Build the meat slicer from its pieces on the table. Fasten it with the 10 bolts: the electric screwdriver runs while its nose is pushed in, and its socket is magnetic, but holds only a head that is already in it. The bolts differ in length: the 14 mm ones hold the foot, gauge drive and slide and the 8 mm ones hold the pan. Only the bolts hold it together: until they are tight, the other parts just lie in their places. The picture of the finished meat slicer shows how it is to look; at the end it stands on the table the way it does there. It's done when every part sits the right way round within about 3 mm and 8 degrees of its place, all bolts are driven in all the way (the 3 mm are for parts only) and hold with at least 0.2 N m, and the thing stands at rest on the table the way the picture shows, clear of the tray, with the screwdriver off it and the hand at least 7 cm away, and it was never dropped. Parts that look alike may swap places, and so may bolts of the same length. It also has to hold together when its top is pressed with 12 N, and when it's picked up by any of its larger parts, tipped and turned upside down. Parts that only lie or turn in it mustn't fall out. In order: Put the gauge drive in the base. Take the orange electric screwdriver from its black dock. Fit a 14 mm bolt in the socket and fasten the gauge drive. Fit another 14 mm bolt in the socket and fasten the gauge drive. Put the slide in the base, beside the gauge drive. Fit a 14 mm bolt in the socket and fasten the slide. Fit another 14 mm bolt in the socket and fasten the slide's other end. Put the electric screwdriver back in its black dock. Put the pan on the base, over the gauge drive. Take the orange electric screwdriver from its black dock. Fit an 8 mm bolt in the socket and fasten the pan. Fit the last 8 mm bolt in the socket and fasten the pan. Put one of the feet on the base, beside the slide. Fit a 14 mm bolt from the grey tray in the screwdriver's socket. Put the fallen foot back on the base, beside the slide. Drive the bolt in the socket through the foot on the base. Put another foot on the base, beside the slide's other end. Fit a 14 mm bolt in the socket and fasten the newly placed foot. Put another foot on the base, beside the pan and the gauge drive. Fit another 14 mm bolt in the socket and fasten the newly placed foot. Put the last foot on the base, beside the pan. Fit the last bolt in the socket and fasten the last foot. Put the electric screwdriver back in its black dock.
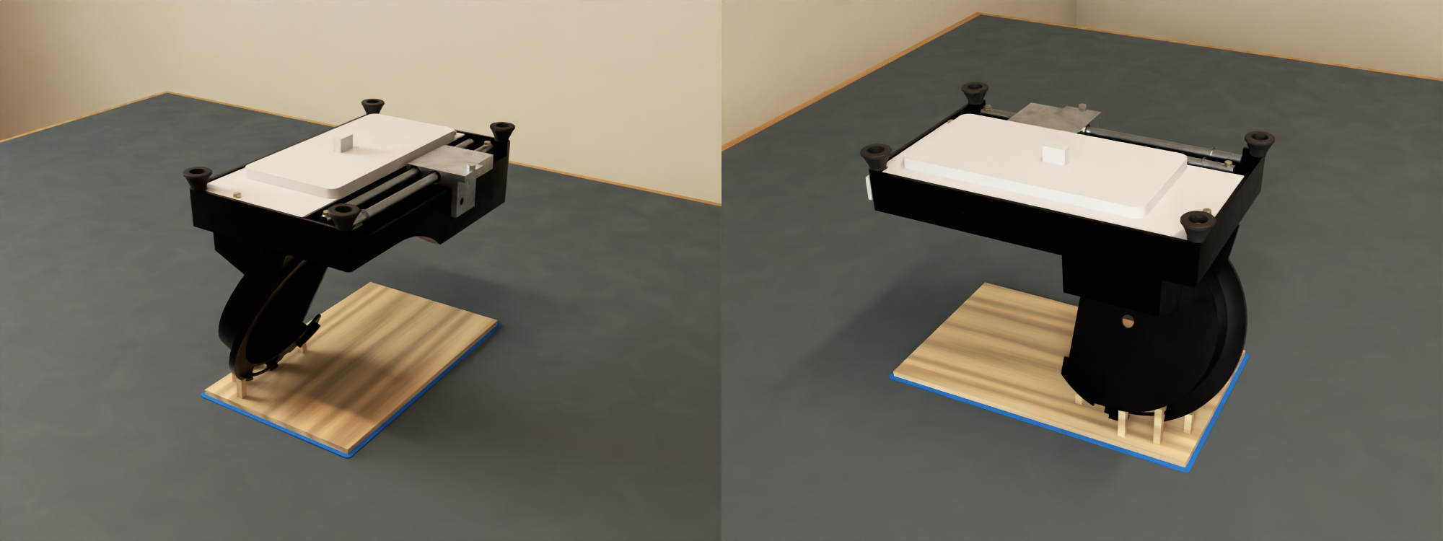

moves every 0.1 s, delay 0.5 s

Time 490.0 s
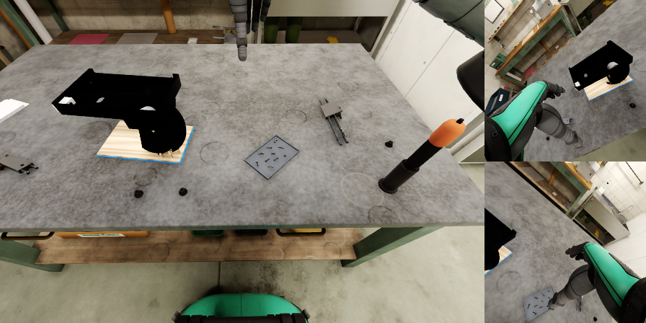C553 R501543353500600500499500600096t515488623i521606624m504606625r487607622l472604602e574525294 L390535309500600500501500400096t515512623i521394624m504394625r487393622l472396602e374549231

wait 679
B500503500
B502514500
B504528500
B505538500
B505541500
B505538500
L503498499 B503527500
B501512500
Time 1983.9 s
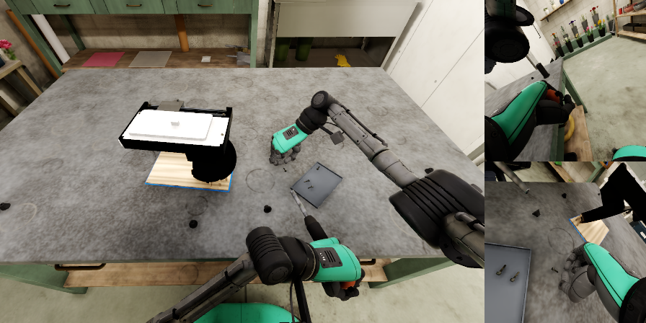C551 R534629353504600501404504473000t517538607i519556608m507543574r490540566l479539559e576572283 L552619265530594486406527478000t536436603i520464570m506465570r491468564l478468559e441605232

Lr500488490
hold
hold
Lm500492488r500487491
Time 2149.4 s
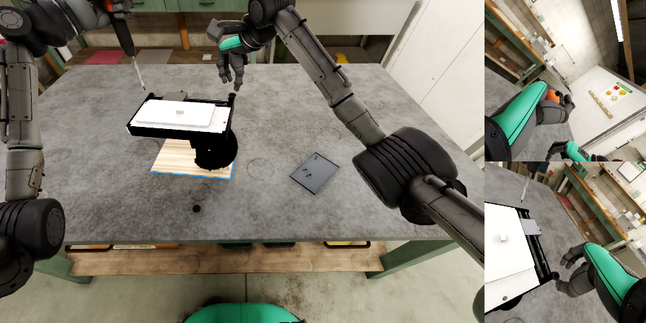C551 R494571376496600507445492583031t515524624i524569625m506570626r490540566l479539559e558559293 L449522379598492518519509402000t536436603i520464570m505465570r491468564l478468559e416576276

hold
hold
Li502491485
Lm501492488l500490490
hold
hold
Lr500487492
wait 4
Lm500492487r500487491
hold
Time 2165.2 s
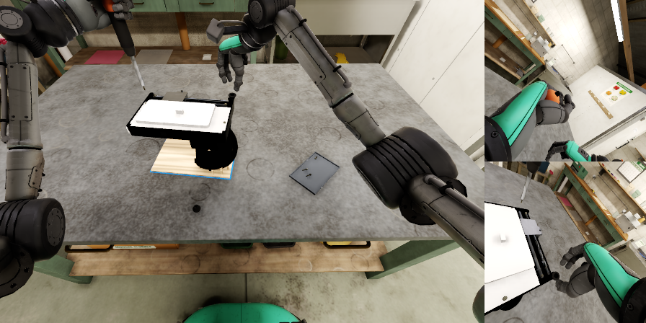C551 R494571376496600507445492583031t515524624i524569625m506570626r490540566l479539559e558559293 L449522379598492518519509402000t536436603i520464570m506465570r491468564l478468559e416576276

hold
Lm500492487
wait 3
Ll499490490
Lr499488491
Lm499492487
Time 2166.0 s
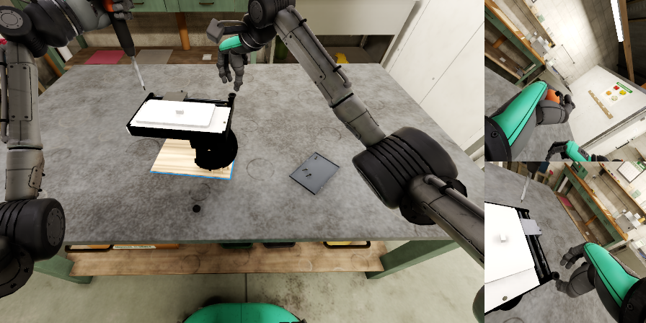C551 R494571376496600507445492583031t515524624i524569625m506570626r490540566l479539559e558559293 L449522379598492518519509402000t536436603i520464570m506465570r491468564l478468559e416576276

hold
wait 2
Ll500490490
hold
hold
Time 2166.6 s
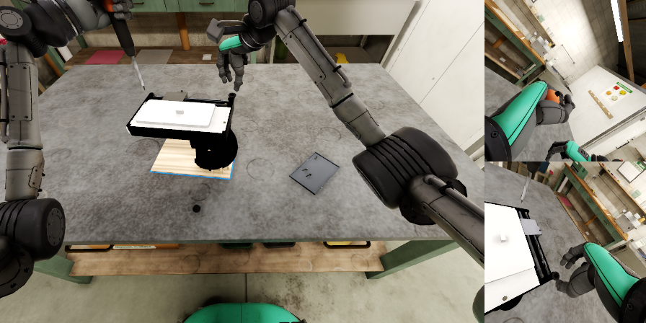C551 R494571376496600507445492583031t515524624i524569625m506570626r490540566l479539559e558559293 L449522379598492518519509402000t536436603i520464570m505465570r491468563l478468559e416576276

Li501491485m500492488
hold
Lr500487491
Lm501492487
hold
hold
hold
hold
hold
Li502491485
hold
hold
hold
Lm500492487
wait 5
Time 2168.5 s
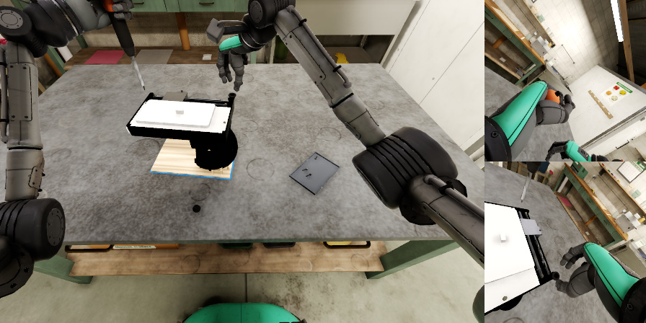C551 R494571376496600507445492583031t515524624i524569625m506570626r490540566l479539559e558559293 L449522379598492518519509402000t536436603i520464570m506465570r491468563l478468559e416576276

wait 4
Lm499492488r501487491
hold
hold
Lr500487491
hold
Lm500492487
hold
hold
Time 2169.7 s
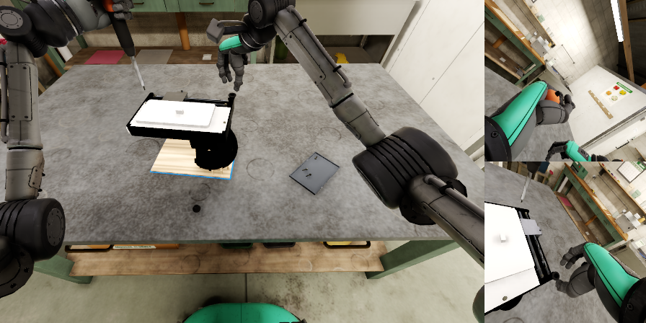C551 R494571376496600507445492583031t515524624i524569625m506570626r490540566l479539559e558559293 L449522379598492518519509402000t536436603i520464570m505465570r491468564l478468559e416576276

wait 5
Lm501492487
hold
hold
Lr499487491
hold
hold
hold
hold
Lm500492487
Ll500490489
hold
hold
Li501491485
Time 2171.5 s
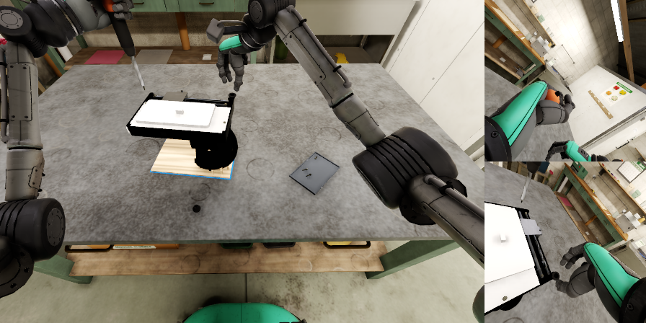C551 R494571376496600507445492583031t515524624i524569625m506570626r490540566l479539559e558559293 L449522379598492518519509402000t536436603i520464570m506465570r491468564l478468559e416576276

hold
hold
hold
Lm499492488
Lr500487492l500490490
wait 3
Lm500492487
Lr500487491
hold
hold
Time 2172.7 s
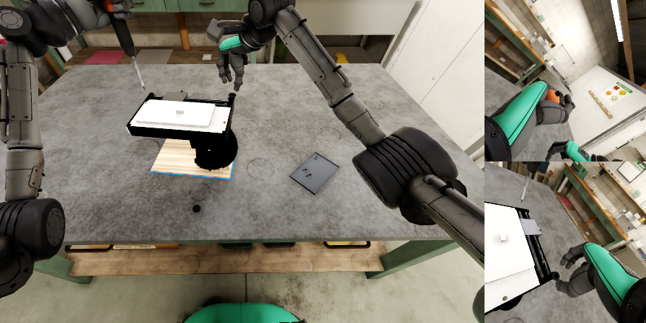C551 R494571376496600507445492583031t515524624i524569625m506570626r490540566l479539559e558559293 L449522379598492518519509402000t536436603i520464570m505465570r491468564l478468559e416576276

hold
hold
Lm501492488
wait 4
Li502491484
hold
hold
hold
Lm500492487
Ll499490490
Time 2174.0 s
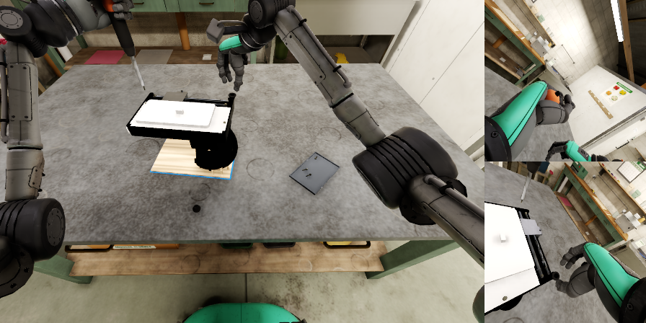C551 R494571376496600507445492583031t515524624i524569625m506570626r490540566l479539559e558559293 L449522379598492518519509402000t536437603i520464570m506465570r491468564l478468559e416576276

Li502491485
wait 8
Lm499492487l500490490
Li501491485
hold
hold
hold
hold
Lm500492487
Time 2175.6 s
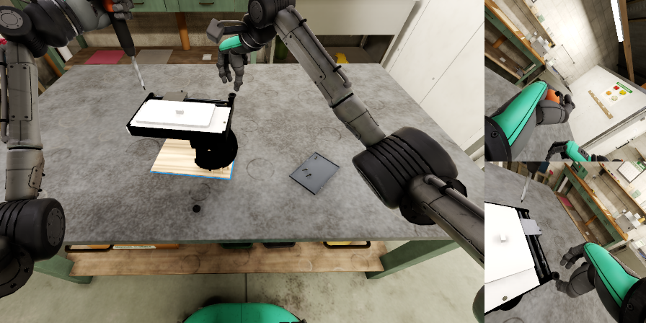C551 R494571376496600507445492583031t515524624i524569625m506570626r490540566l479539559e558559293 L449522379598492518519509402000t536437603i520464570m505465570r491468564l478468559e416576276

hold
hold
hold
hold
Li502491485m501492488
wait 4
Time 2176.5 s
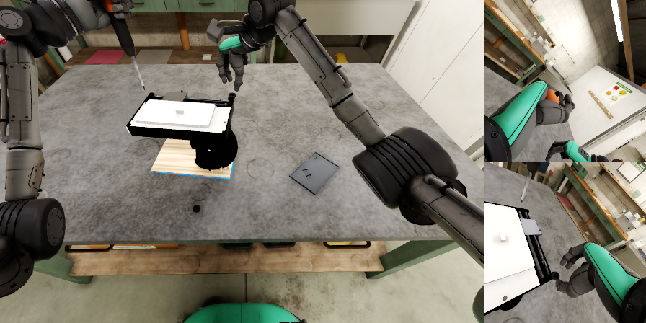C551 R494571376496600507445492583031t515524624i524569625m506570626r490540566l479539559e558559293 L449522379598492518519509402000t536436603i520464570m505465570r491468564l478468559e416576276

Ll500490489
hold
Lr501487491
hold
Lm500492487
Lr500487491
hold
L500496499
L500488500l500490490
L500478500
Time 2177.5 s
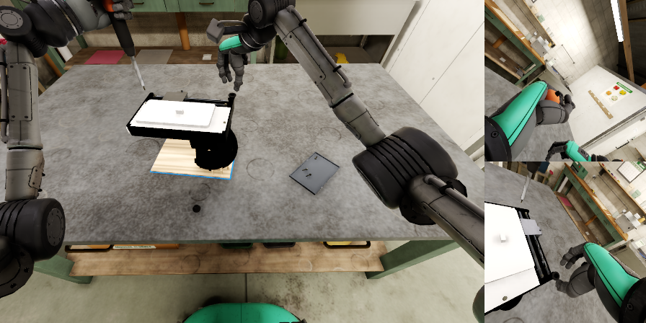C551 R494571376496600507445492583031t515524624i524569625m506570626r490540566l479539559e558559293 L449522379598492518519509402000t536437603i520464570m506465570r491468564l478468559e416576276

L501466500
L501461499m499492488
L501465498
L501476498
L501487499r499487491
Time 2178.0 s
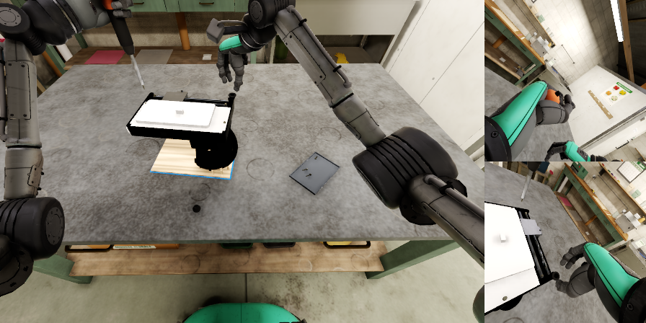C551 R494571376496600507445492583031t515524624i524569625m506570626r490540566l479539559e558559293 L449520380598492518519509402000t536437603i520464570m506465570r491468564l478468559e416575277

hold
hold
L500499499l499490490
Lm500492487
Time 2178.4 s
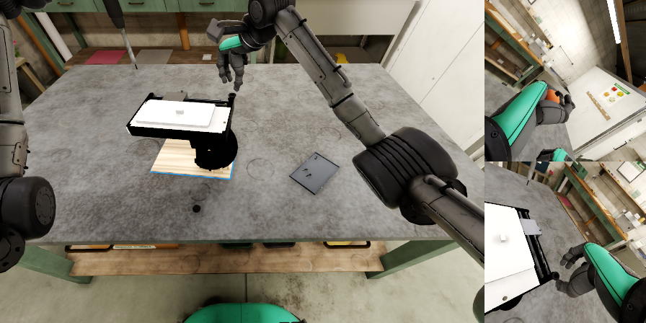C551 R494571376496600507445492583031t515524624i524569625m506570626r490540566l479539559e558559293 L450505379598492518519509402000t536437603i520464570m505465570r491468564l478468559e415566282

hold
hold
hold
hold
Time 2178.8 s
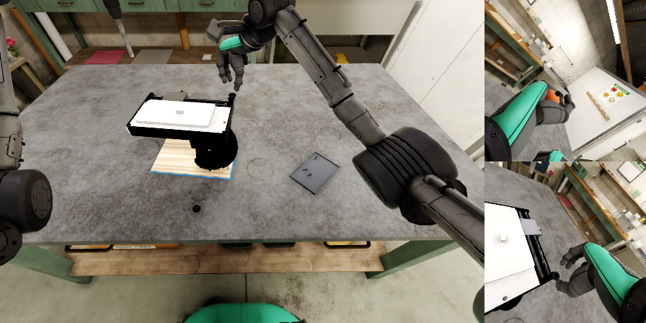C551 R494571376496600507445492583031t515524624i524569625m506570626r490540566l479539559e558559293 L450503380598492518519508402000t536437603i520464570m505465570r491468563l478468559e415565282

hold
Li501490486m501492488l500490490
hold
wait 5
Lr500487491
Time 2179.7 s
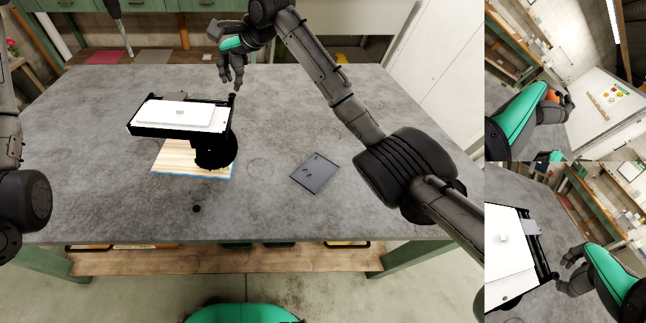C551 R494571376496600507445492583031t515524624i524569625m506570626r490540566l479539559e558559293 L450503379598492518519509402000t536436603i520464570m506465570r491468564l478468559e415565282

hold
Lm500492487
hold
hold
hold
Li502491485
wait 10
Lm499492488r500487492
hold
hold
hold
hold
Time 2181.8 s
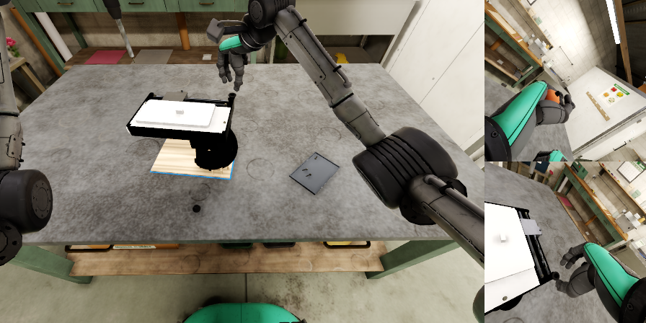C551 R494571376496600507445492583031t515524624i524569625m506570626r490540566l479539559e558559293 L450503379598492518519509402000t536436603i520464570m506465570r491468564l478468559e415565282

hold
Lm500492487
hold
hold
Lr500487491
Lm501492487
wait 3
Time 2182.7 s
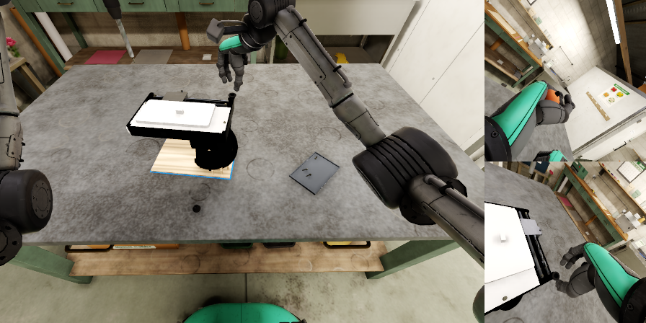C551 R494571376496600507445492583031t515524624i524569625m506570626r490540566l479539559e558559293 L450503379598492518519509402000t536436603i520464570m505465570r491468564l478468559e415565282

hold
hold
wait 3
Lm500492487
hold
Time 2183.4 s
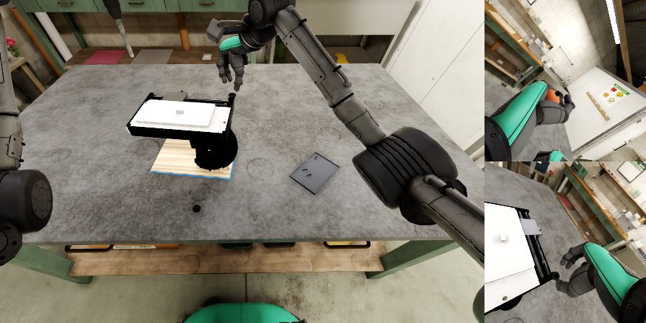C551 R494571376496600507445492583031t515524624i524569625m506570626r490540566l479539559e558559293 L450503379598492518519509402000t536436603i520464570m506465570r491468564l478468559e415565282

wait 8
Lm499492487
hold
hold
hold
hold
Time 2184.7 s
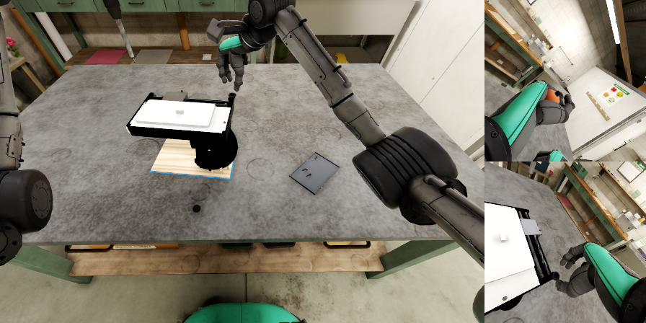C551 R494571376496600507445492583031t515524624i524569625m506570626r490540566l479539559e558559293 L450503379598492518519509402000t536436603i520464570m506465570r491468564l478468559e415565282

hold
Lm500492488
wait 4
Lm501492487
hold
Ll500490489
hold
hold
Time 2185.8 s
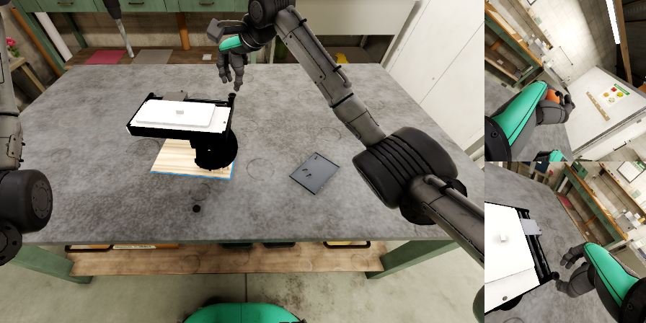C551 R494571376496600507445492583031t515524624i524569625m506570626r490540566l479539559e558559293 L450503379598492518519509402000t536436603i520464570m505465570r491468564l478468559e415565282

Lr500487491
hold
hold
Li501491485m500492487
hold
hold
Ll500490490
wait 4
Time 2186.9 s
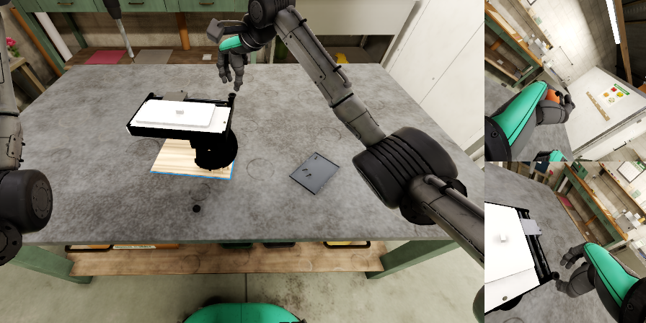C551 R494571376496600507445492583031t515524624i524569625m506570626r490540566l479539559e558559293 L450503379598492518519509402000t536436603i520464570m506465570r491468564l478468559e415565282

hold
hold
Lm499492488
hold
hold
hold
Li502491485
Lm500492487
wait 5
Lm501492487l499490490
hold
hold
hold
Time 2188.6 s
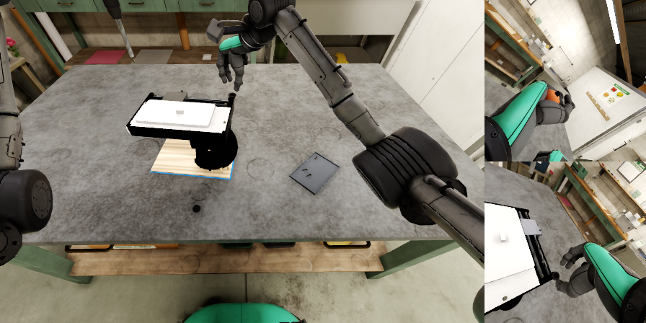C551 R494571376496600507445492583031t515524624i524569625m506570626r490540566l479539559e558559293 L450503379598492518519509402000t536436603i520464570m505465570r491468564l478468559e415565282

hold
Ll500490490
hold
hold
hold
Lm500492487
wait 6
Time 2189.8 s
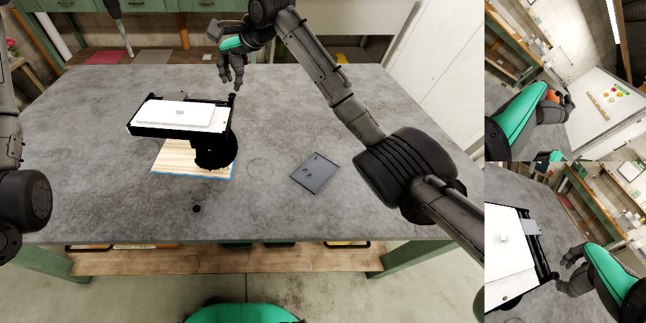C551 R494571376496600507445492583031t515524624i524569625m506570626r490540566l479539559e558559293 L450503379598492518519509402000t536436603i520464570m506465570r491468564l478468559e415565282

hold
Lm499492488
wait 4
Lm500492487
hold
hold
hold
Li501491485
hold
Lm501492487
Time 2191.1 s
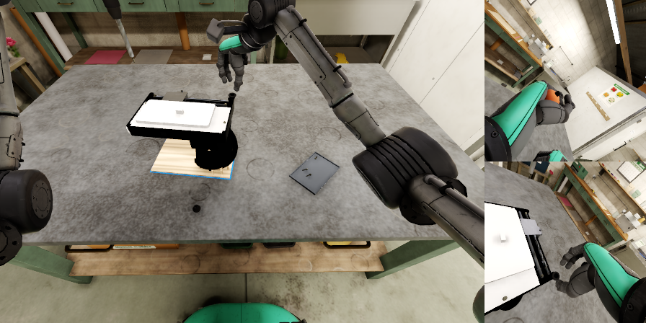C551 R494571376496600507445492583031t515524624i524569625m506570626r490540566l479539559e558559293 L450503379598492518519509402000t536436603i520464570m505465570r491468564l478468559e415565282

hold
hold
hold
hold
hold
hold
hold
Li502491485
Lm500492488
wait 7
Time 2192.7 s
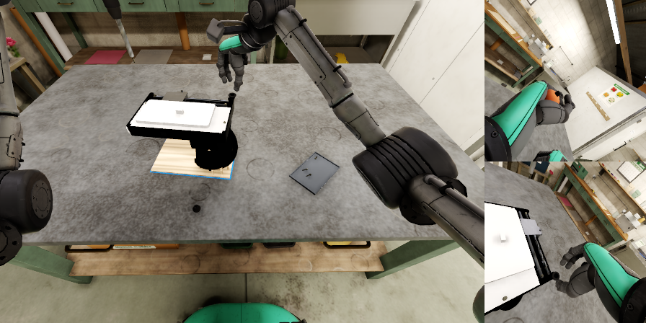C551 R494571376496600507445492583031t515524624i524569625m506570626r490540566l479539559e558559293 L450503379598492518519509402000t536436603i520464570m506465570r491468564l478468559e415565282

hold
hold
hold
Lm499492487
hold
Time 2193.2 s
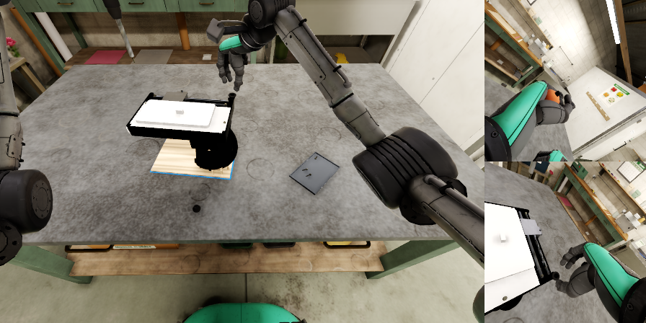C551 R494571376496600507445492583031t515524624i524569625m506570626r490540566l479539559e558559293 L450503379598492518519509402000t536436603i520464570m506465570r491468564l478468559e415565282

hold
hold
hold
Lm500492487
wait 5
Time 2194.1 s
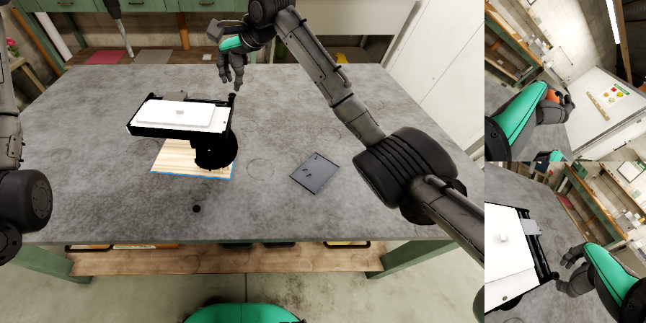C551 R494571376496600507445492583031t515524624i524569625m506570626r490540566l479539559e558559293 L450503379598492518519509402000t536436603i520464570m505465570r491468564l478468559e415565282

Lm501492487
Li501491485
hold
hold
hold
hold
hold
hold
Lm500492487
hold
hold
Li502491485
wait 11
Lm499492488
hold
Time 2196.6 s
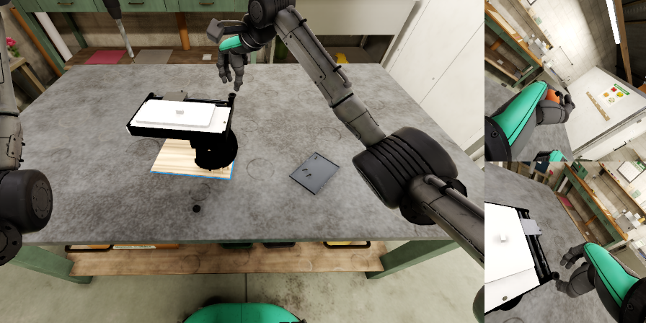C551 R494571376496600507445492583031t515524624i524569625m506570626r490540566l479539559e558559293 L450503379598492518519509402000t536436603i520464570m506465570r491468564l478468559e415565282

hold
hold
hold
Lm500492487
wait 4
Li501491485
Lm501492487
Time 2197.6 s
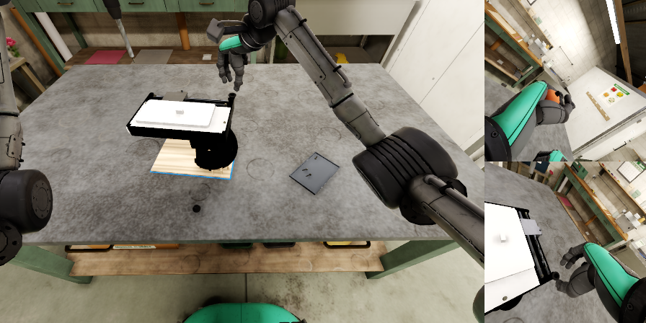C551 R494571376496600507445492583031t515524624i524569625m506570626r490540566l479539559e558559293 L450503379598492518519509402000t536436603i520464570m505465570r491468564l478468559e415565282

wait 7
Li502491485
hold
Lm500492487
hold
hold
hold
hold
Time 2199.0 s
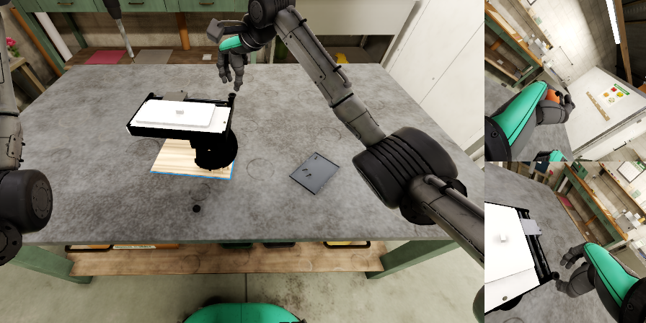C551 R494571376496600507445492583031t515524624i524569625m506570626r490540566l479539559e558559293 L450503379598492518519509402000t536436603i520464570m506465570r491468564l478468559e415565282

hold
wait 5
Lm499492488l500490489
hold
hold
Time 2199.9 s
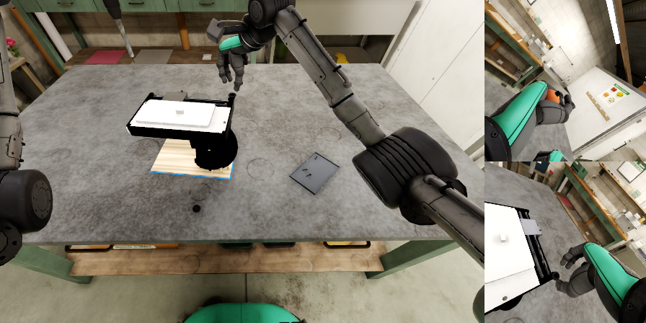C551 R494571376496600507445492583031t515524624i524569625m506570626r490540566l479539559e558559293 L450503379598492518519509402000t536436603i520464570m506465570r491468564l478468559e415565282

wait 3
Lm500492487
hold
Li501491485
hold
hold
Lm501492488l499490490
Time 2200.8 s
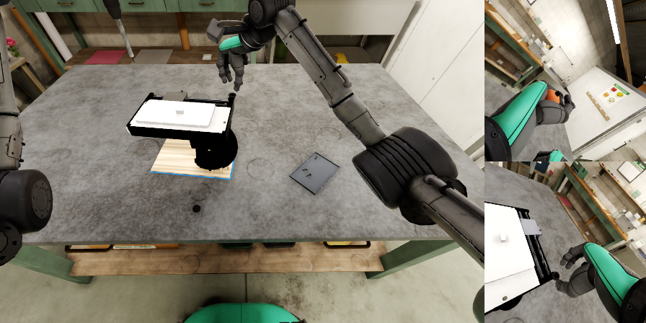C551 R494571376496600507445492583031t515524624i524569625m506570626r490540566l479539559e558559293 L450503379598492518519509402000t536437603i520464570m505465570r491468564l478468559e415565282

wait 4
Ll500490490
Li502491485
hold
Lm500492487
hold
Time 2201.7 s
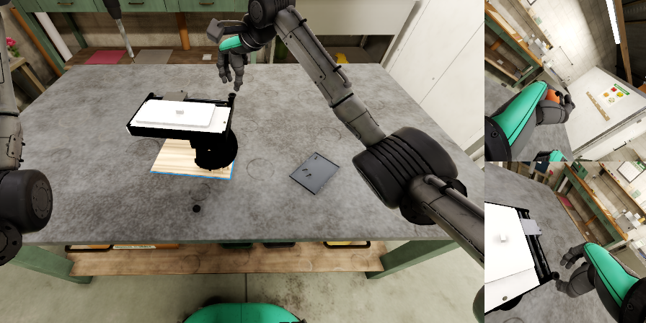C551 R494571376496600507445492583031t515524624i524569625m506570626r490540566l479539559e558559293 L450503379598492518519509402000t536436603i520464570m506465570r491468564l478468559e415565282

hold
hold
hold
hold
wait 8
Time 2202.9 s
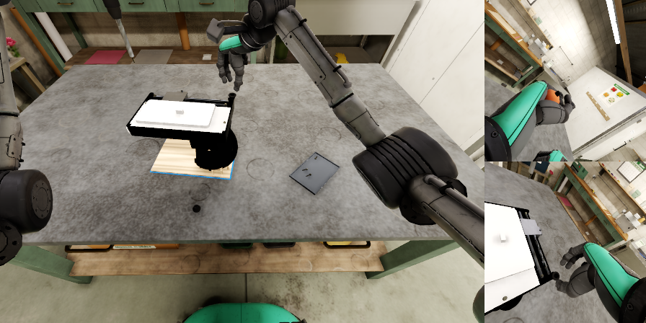C551 R494571376496600507445492583031t515524624i524569625m506570626r490540566l479539559e558559293 L450503379598492518519509402000t536436603i520464570m506465570r491468564l478468559e415565282

Lm499492487
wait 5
Li501491485m500492487
hold
hold
hold
hold
Lm501492487
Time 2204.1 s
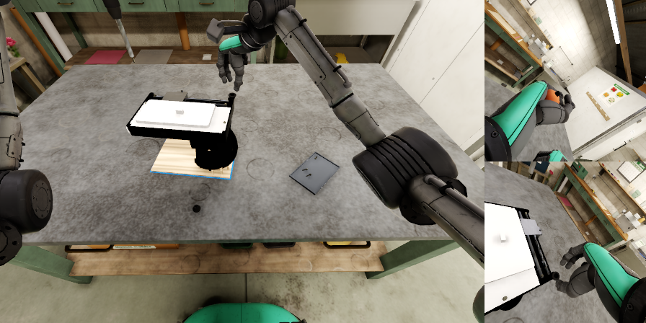C551 R494571376496600507445492583031t515524624i524569625m506570626r490540566l479539559e558559293 L450503379598492518519509402000t536436603i520464570m505465570r491468564l478468559e415565282

hold
hold
hold
Li502491485
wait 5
Lm500492488
Lr499487492
